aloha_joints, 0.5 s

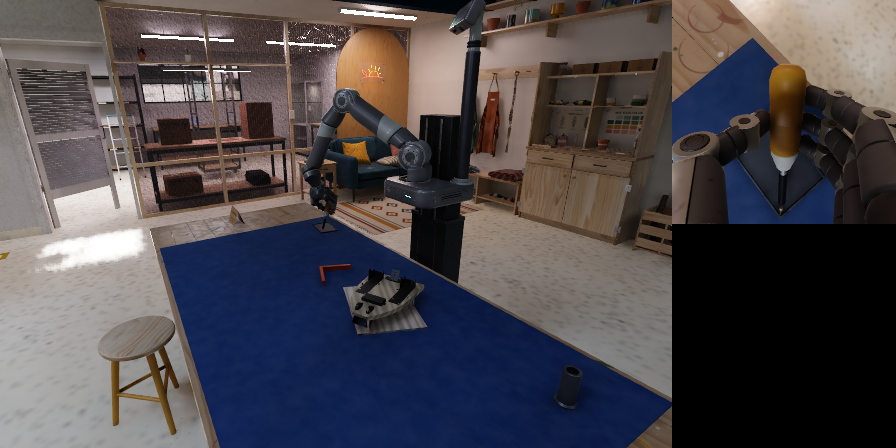R joints 59 49 0 105 -72 48 -154, 199 -536 101, -48 -31 -82, -67 74 11, 28, tips 0 -25 174, 30 27 178, 0 27 178, -30 27 178. Torso joints 819. Base. Camera 1134 1188 690, -47 -82 -33, -86 50 -2
[1.027, 0.862, -0.001, 1.834, -1.257, 0.840, -2.690, 0.19, 0.000, -0.025, 0.174, 0.030, 0.027, 0.178, 0.000, 0.027, 0.178, -0.030, 0.027, 0.178, 0.819, 0.000, 0.000, 0.000]

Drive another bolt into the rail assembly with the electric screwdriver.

[1.013, 0.834, -0.027, 1.907, -1.302, 0.746, -2.532, 0.09, 0.000, 0.000, 0.163, 0.030, 0.013, 0.174, 0.000, 0.013, 0.173, -0.030, 0.013, 0.173, 0.819, 0.000, 0.000, 0.000]
